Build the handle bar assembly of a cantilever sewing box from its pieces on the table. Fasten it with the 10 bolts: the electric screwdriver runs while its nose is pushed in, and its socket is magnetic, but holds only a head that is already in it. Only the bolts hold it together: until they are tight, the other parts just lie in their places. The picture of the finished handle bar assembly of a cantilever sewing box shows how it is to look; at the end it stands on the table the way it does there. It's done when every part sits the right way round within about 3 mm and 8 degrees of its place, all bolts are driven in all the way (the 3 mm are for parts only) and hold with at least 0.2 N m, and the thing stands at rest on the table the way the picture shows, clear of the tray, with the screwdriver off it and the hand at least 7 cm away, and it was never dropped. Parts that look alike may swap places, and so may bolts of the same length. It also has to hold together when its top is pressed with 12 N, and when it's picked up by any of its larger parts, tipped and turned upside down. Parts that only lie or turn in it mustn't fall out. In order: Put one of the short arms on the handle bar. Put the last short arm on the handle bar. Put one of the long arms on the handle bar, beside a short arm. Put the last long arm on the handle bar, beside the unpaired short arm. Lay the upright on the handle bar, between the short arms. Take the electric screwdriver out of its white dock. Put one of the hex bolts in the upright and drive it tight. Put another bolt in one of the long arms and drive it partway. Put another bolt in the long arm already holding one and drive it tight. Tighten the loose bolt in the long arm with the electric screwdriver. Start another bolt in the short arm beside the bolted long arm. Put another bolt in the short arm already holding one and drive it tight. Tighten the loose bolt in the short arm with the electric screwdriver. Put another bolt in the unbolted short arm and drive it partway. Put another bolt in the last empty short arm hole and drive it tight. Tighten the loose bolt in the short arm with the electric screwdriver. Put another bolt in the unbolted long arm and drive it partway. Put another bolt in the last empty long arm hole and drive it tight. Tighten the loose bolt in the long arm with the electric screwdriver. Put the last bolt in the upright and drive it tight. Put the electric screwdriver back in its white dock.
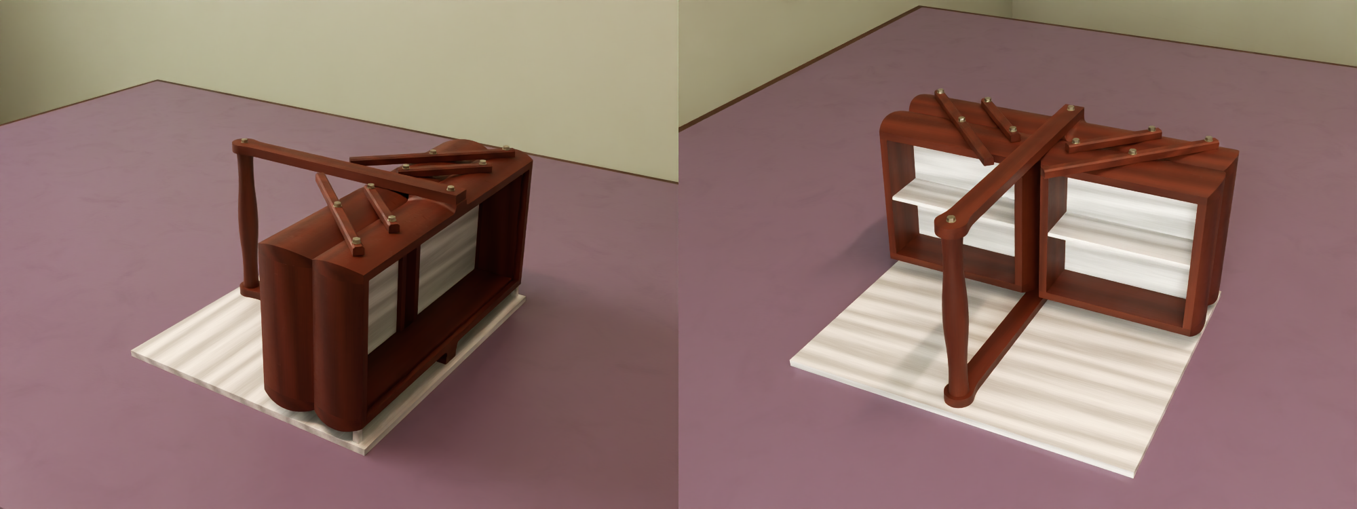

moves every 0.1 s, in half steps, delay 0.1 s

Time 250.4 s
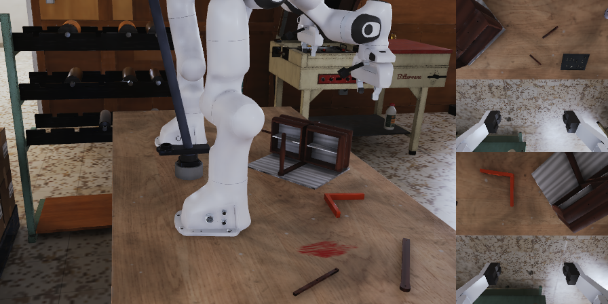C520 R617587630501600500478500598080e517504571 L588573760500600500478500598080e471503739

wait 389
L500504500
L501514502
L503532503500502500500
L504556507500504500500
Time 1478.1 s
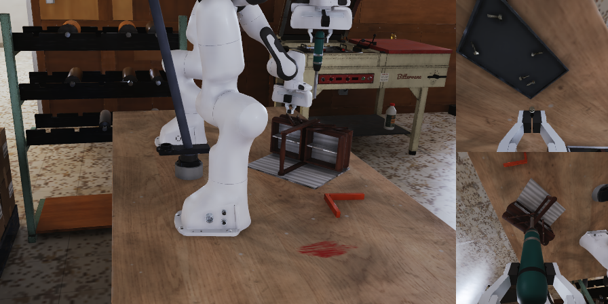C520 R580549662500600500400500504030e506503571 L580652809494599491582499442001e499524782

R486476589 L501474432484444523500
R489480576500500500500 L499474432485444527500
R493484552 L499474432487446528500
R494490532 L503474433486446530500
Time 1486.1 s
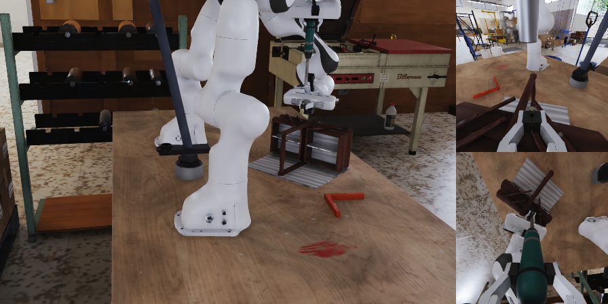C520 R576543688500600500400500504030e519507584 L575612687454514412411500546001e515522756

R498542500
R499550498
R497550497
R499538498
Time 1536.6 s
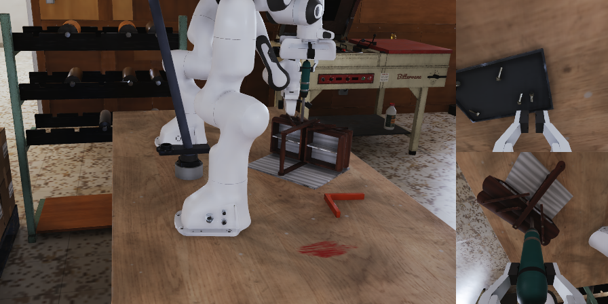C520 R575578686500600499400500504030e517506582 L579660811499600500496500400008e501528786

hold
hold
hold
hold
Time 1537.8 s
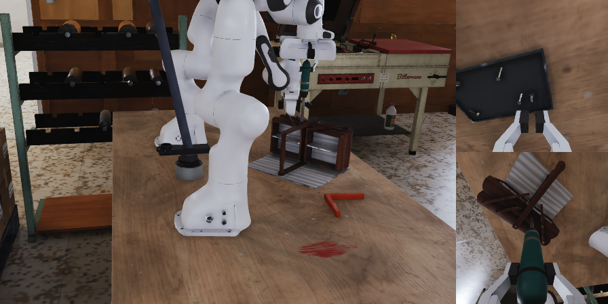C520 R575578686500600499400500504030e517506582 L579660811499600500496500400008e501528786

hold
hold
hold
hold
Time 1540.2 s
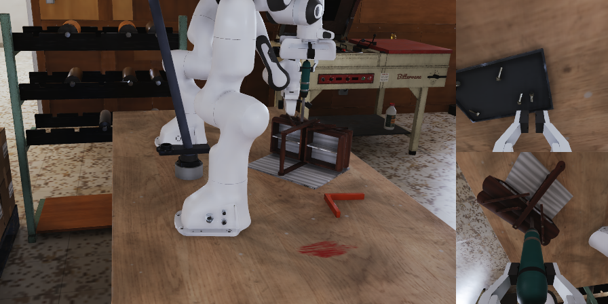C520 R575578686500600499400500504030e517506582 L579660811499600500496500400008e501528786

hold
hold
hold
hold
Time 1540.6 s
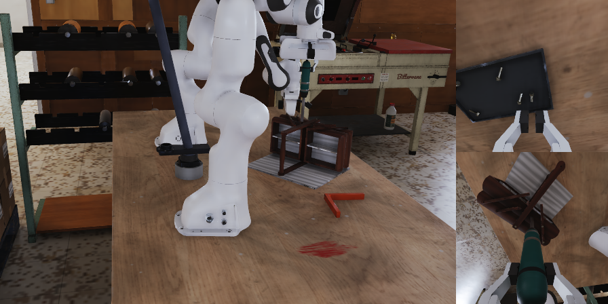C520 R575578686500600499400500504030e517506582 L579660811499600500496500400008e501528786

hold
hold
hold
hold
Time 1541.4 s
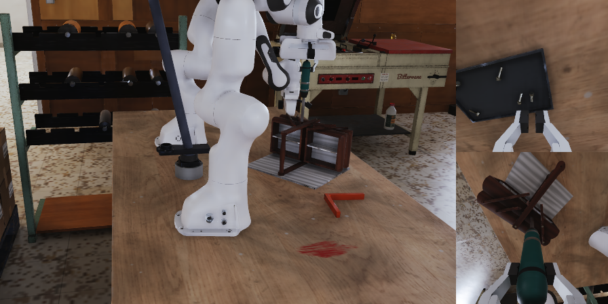C520 R575578686500600499400500504030e517506582 L579660811499600500496500400008e501528786

hold
hold
hold
hold
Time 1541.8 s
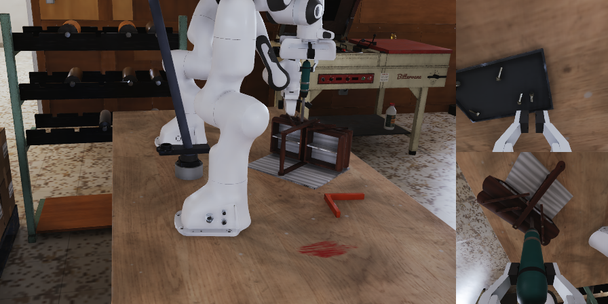C520 R575578686500600499400500504030e517506582 L579660811499600500496500400008e501528786

hold
hold
hold
hold
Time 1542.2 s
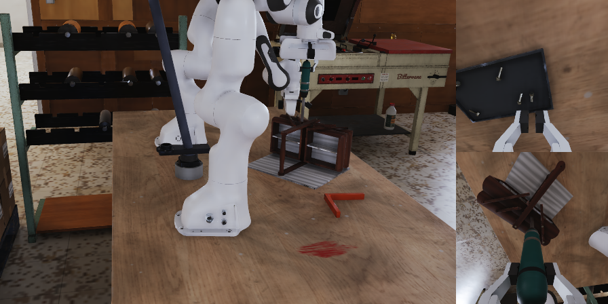C520 R575578686500600499400500504030e517506582 L579660811499600500496500400008e501528786

hold
hold
hold
hold
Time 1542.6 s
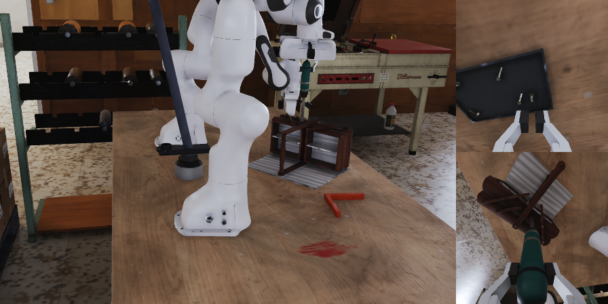C520 R575578686500600499400500504030e517506582 L579660811499600500496500400008e501528786

hold
hold
R500510498 L498504500
R500500498 L499512498498502500500
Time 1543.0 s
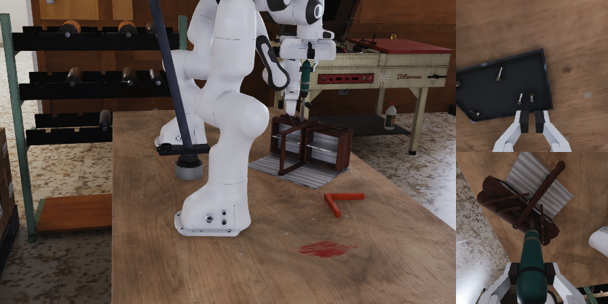C520 R575578686500600499400500504030e517506582 L579660811499600500496500400008e501528786

R499490504 L499518498
R498478518 L500516498
R497474538 L500510500
R495476559 L500508500
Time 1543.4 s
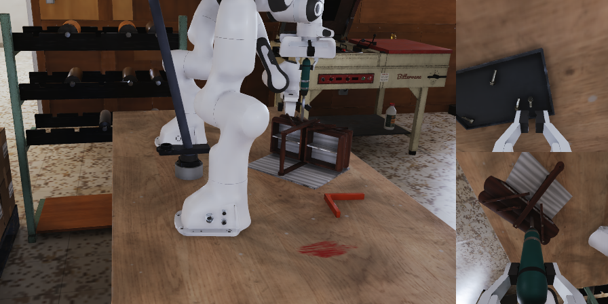C520 R574576688500600499400500504030e518506583 L578664810500600499495499400008e501530787

R496492563 L500508500
R497500561 L500506498
R495502552 L500504500
R498506532 L500504500
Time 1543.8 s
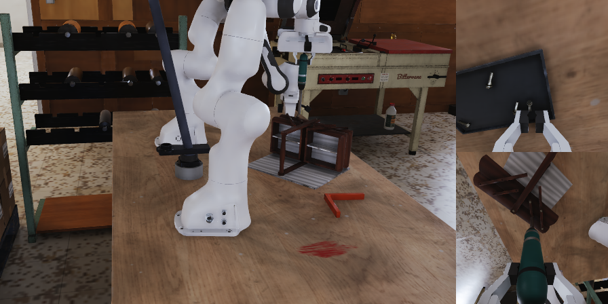C520 R574574701500600499400500504030e524510591 L578665810500600499495499400008e502531788

R499508514 L500506500
R501506502 L500504500
R500504500 L500504502
R500504500
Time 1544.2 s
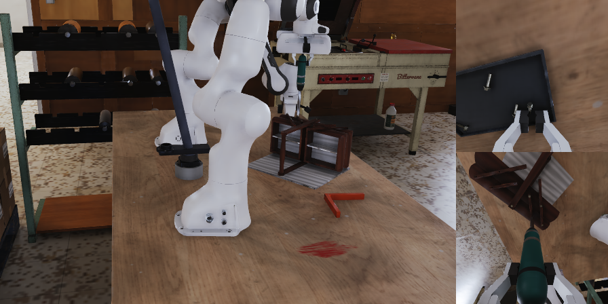C520 R573576704500600500400500504030e527512594 L578666810500600500496500400008e503531788

R500504500500512500500 L500504500
R500504500500542500500
R500504498500566500500
R500504498500576500500
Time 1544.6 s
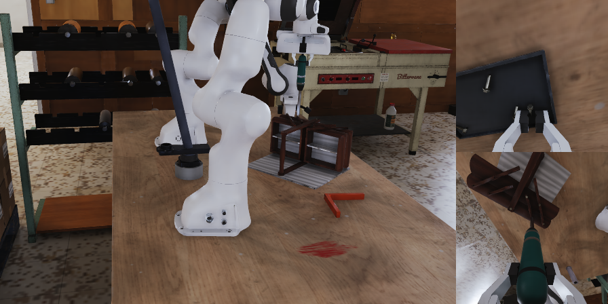C520 R573576704500600500403500524030e526512594 L578667810500600500495500400008e503532788

R500504500500554500500
R500504502500494500500
R500504500500444500500
R498504500502426500500
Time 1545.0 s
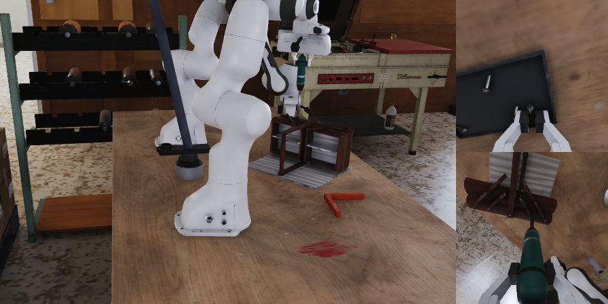C520 R573576704500600500408501540030e526512594 L578667810500600500495500400008e503532788

R498504500500424500500
R498504500500422500500
R500504500500422500500
R500504498500422500500
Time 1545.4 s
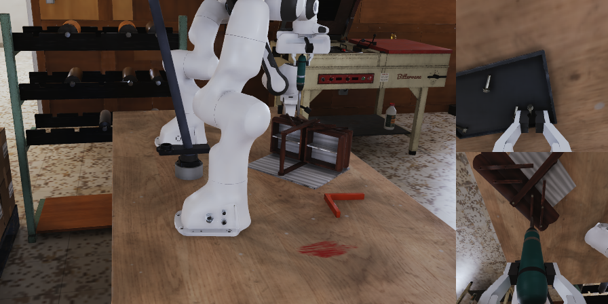C520 R573576704500600500401500484030e527512593 L578667810500600500495500400008e503532788

R500504500500446500500
R502504499500506500500
R502504499500556500500
R502504499500576500500
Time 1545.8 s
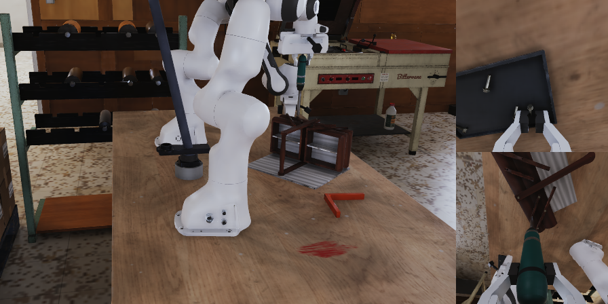C520 R573576704500600500406500467030e527512593 L578667810500600500495500400008e503532788

R502504500500566500500
R500506500500536500500
hold
R498506500500502500500
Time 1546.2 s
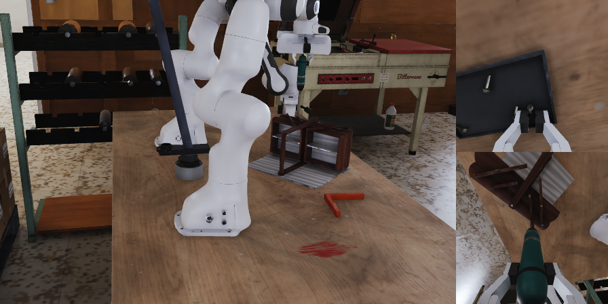C520 R573576704500600500400500503030e526512593 L578667810500600500495500400008e503532788

hold
hold
hold
Le479510526
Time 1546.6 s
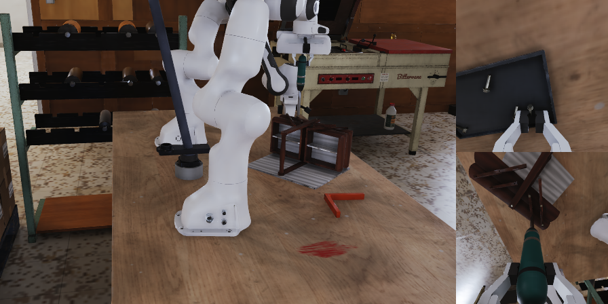C520 R573576704500600500400500504030e526512593 L578667810500600500495500400008e503532788

hold
hold
L502500499
hold
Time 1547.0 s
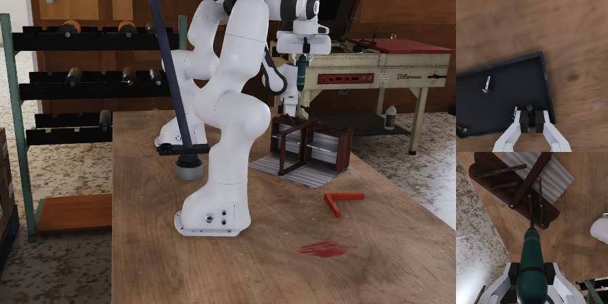C520 R573576704500600500400500504030e526512593 L579666810500600500495500400008e500533791

hold
hold
hold
hold
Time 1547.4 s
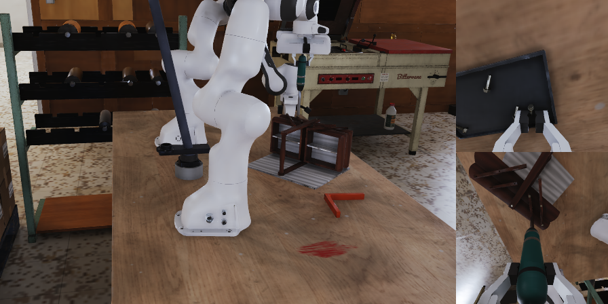C520 R573576704500600500400500504030e526512593 L578667810500600500496500400008e500533791

hold
hold
hold
hold
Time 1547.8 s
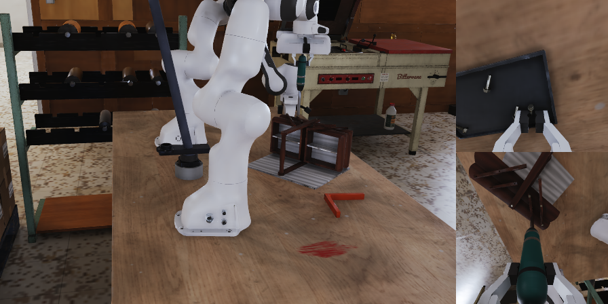C520 R573576704500600500400500504030e526512593 L578667810500600500496500400008e500533791

hold
hold
hold
hold
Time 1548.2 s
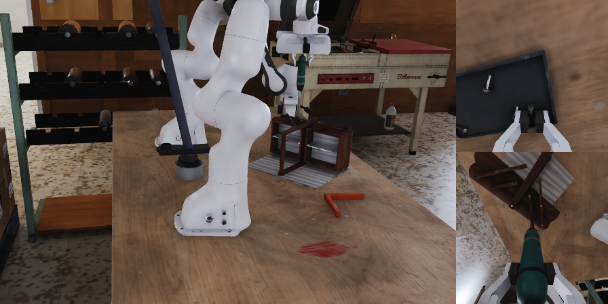C520 R573576704500600500400500504030e526512593 L578667810500600500496500400008e500533791

hold
hold
hold
L500500500500500500503
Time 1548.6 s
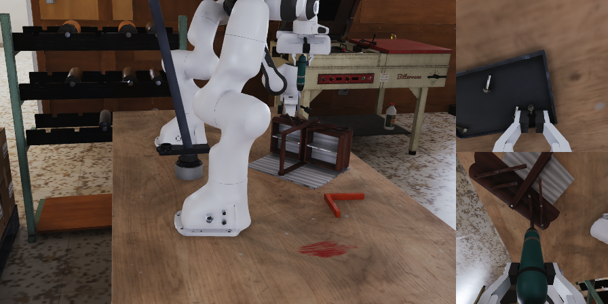C520 R573576704500600500400500504030e526512593 L578667810500600500496500400008e500533791

R500502500 L500500500500500500503
R500498500 L500500500500500500503
R500498498 L500500500500500500496
R499496498
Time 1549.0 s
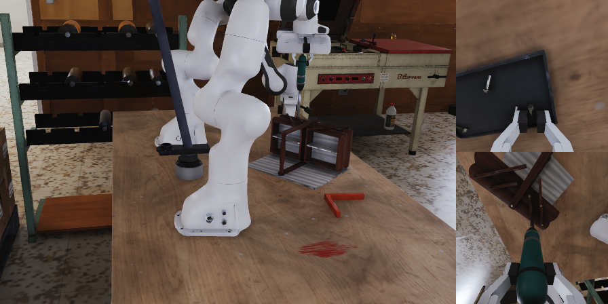C520 R573576704500600500400500504030e526512593 L578667810500600500496500400005e500533791

R499498498
R498500500
R500504500
R500504500
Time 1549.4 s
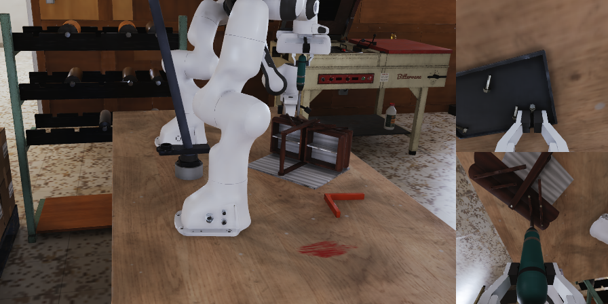C520 R573576703500600500400500504030e526511593 L578667810500600500496500400004e500533791

R500504500500522500500
R500504500500554500500
R500504500500574500500 L502500499
R500504500500576500500 L504500499
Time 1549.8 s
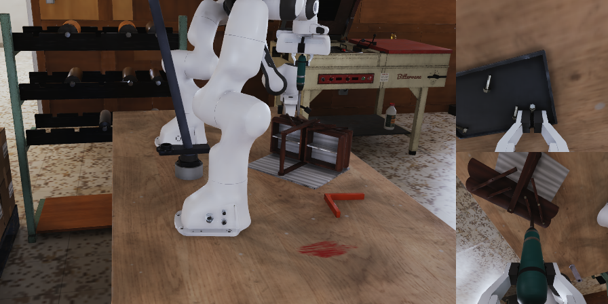C520 R573576703500600500403500522030e526511593 L578667810500600500496500400004e500533791

R500504500500532500500 L506500500
R498502500500470500500
R500504500500432502500 L500500500500500500495
R500504500500424502500 L500500500
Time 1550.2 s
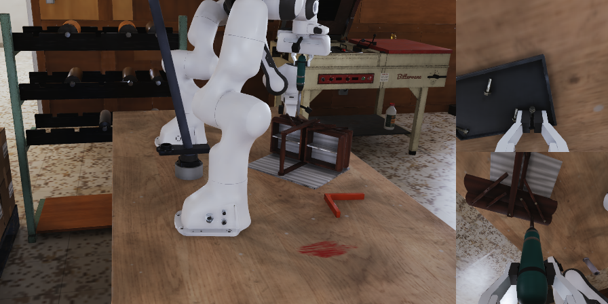C520 R573576703501600500406501535030e526511593 L579667810500600500496500400004e501534791

R498504500500424500500
R499504498500424500500
R500504498500424500500
R500504498500426500500
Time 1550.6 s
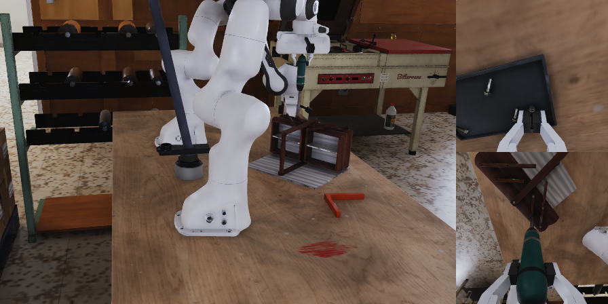C520 R573576703501600500401501486030e526511593 L579667810500600500496500400002e501534791

R500504498500464500500
R500504500498524500500
R500502500498566501500
R502504500500578502500
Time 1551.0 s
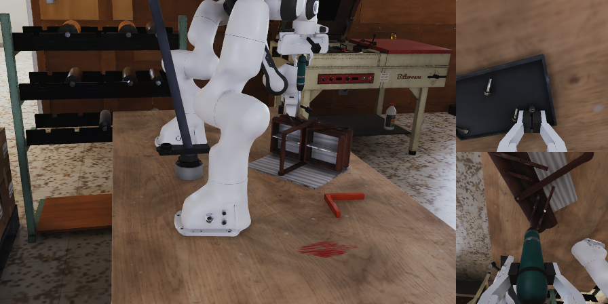C520 R573576703501600500404501471030e526511593 L579667810500600500496500400001e501534791

R500502498500558500500
R500502500498526500500
hold
R500502500
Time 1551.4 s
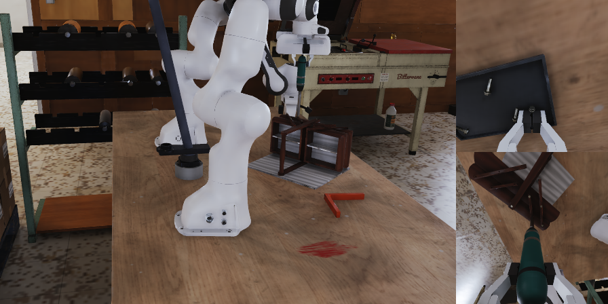C520 R573576703501600500400501504030e526511593 L579667810500600500496500400001e501534791

hold
hold
hold
Le492504508
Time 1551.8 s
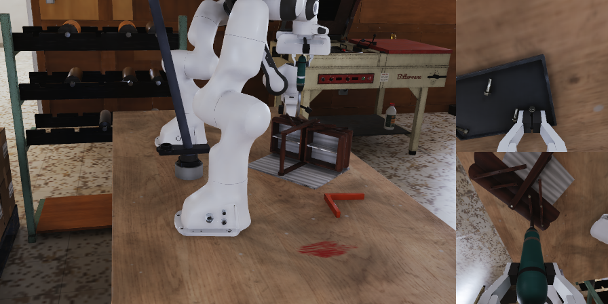C520 R573576703501600500400501504030e526511593 L579667810500600500496500400001e501534791

hold
hold
hold
hold
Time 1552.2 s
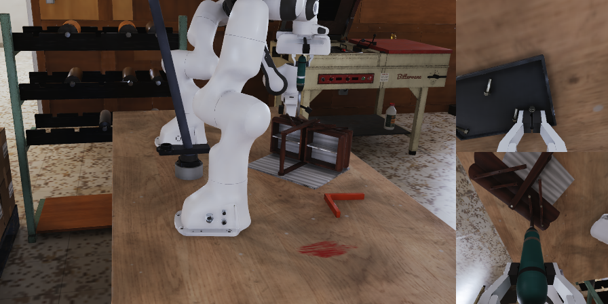C520 R573576703501600500400501504030e526511593 L579667810500600500496500400001e500534792

hold
hold
hold
hold
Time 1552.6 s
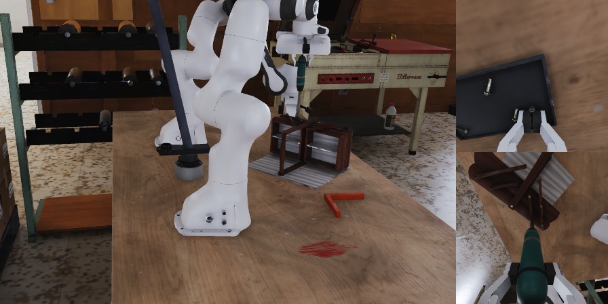C520 R573576703501600500400501504030e526511593 L579667810500600500496500400001e500534792

hold
hold
hold
hold
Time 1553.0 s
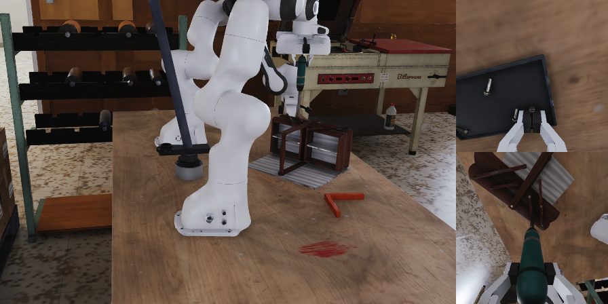C520 R573576703501600500400501504030e526512593 L579667810500600500496500400001e500534792

hold
hold
hold
hold
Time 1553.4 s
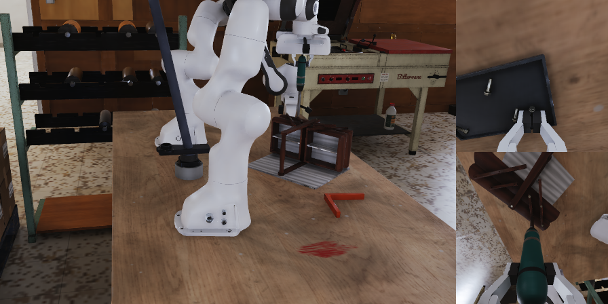C520 R573576703501600500400501504030e526512593 L579667810500600500496500400001e500534792

hold
hold
hold
hold
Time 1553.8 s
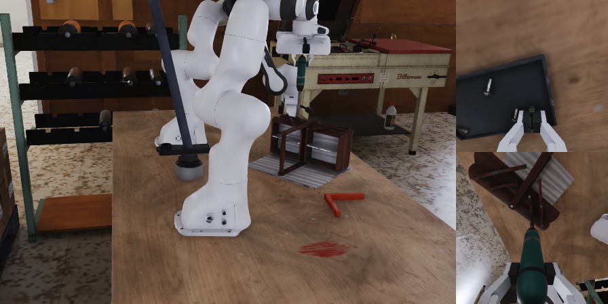C520 R573576703501600500400501504030e526512593 L579667810500600500496500400001e500534792

hold
hold
hold
hold
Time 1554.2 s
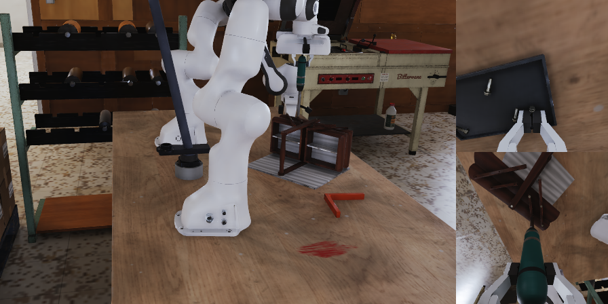C520 R573576703501600500400501504030e526512593 L579667810500600500496500400001e500534792

hold
hold
hold
hold
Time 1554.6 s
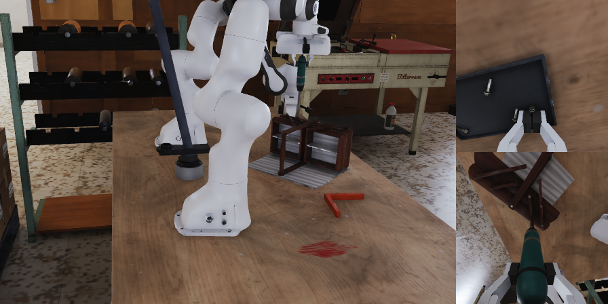C520 R573576703501600500400501504030e526512593 L579667810500600500496500400001e500534792

hold
hold
hold
hold
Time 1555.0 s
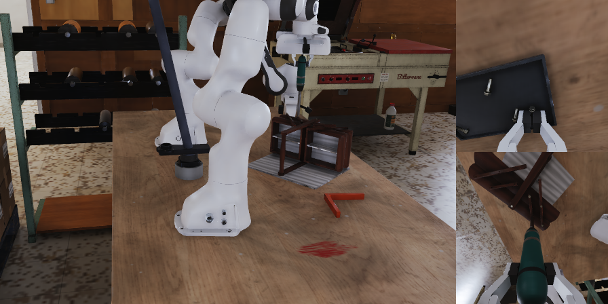C520 R573576703501600500400501504030e526512593 L579667810500600500496500400001e500534792

hold
hold
hold
hold
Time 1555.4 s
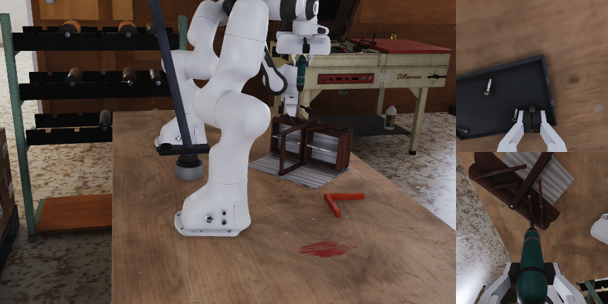C520 R573576703501600500400501504030e526512593 L579667810500600500496500400001e500534792

hold
hold
hold
hold
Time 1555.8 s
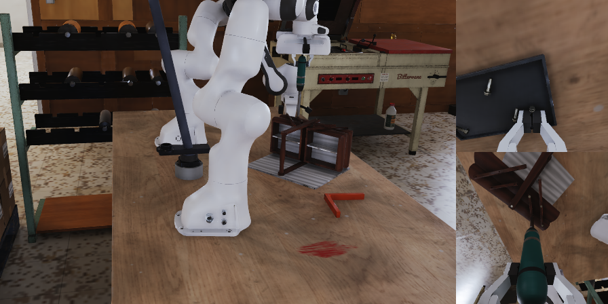C520 R573576703501600500400501504030e526512593 L579667810500600500496500400001e500534792

R500500498
R499494498
hold
hold
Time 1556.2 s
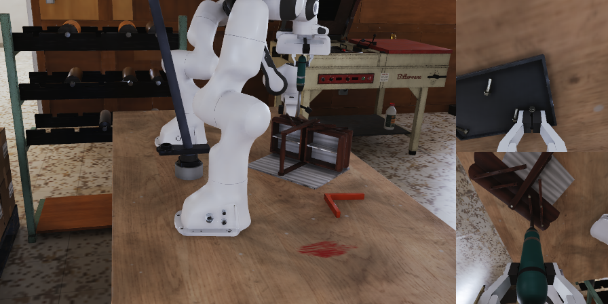C520 R573576703501600501400501504030e526511593 L579667810500600500496500400001e500534792

R500496500
R500498500
R500500500500514502500
R500500500500544502500
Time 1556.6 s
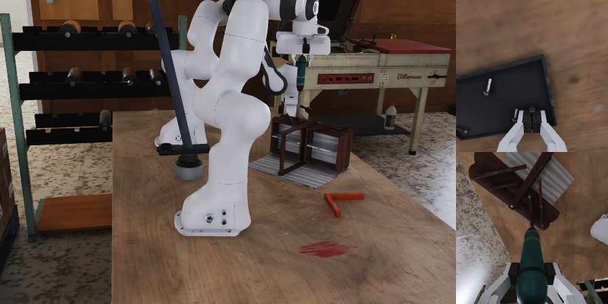C520 R573576703501600500400501504030e526511593 L579667810500600500496500400001e500534792

R500500500500568502500
R498500500500576500500
R498500500500548502500
R498500501498488501500
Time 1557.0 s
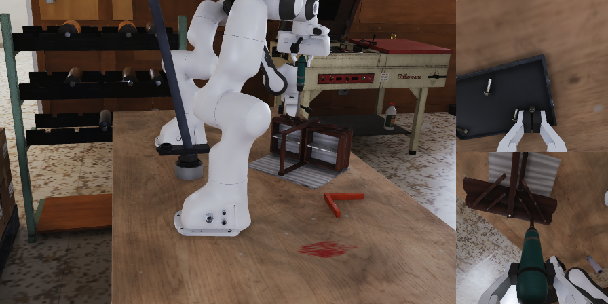C520 R573576703501600501414500550030e525511593 L579667810500600500496500400001e500534792

R500500500500440502500
R498500500500424502500
R498500500500424502500
R498500500498426501500
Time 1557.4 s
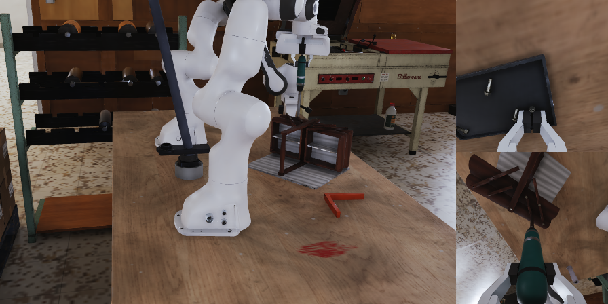C520 R573576703501600500401501511030e526511593 L579667810500600500496500400001e500534792

R500500498500426502500
R500500498500426502500
R500500498500448502500
R500500498498506501500
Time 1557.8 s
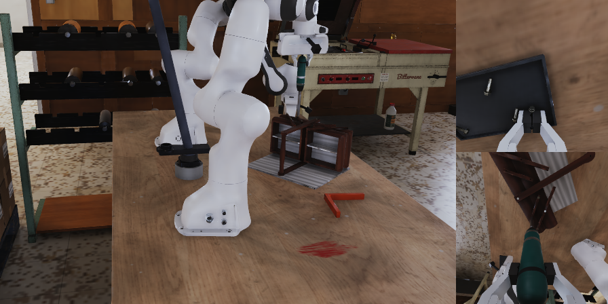C520 R573576703501600501407501463030e526511592 L579667810500600500496500400001e500534792

R500500500498558500500
R500500500498576500500
R500500500500564502500
R500502498500534502500
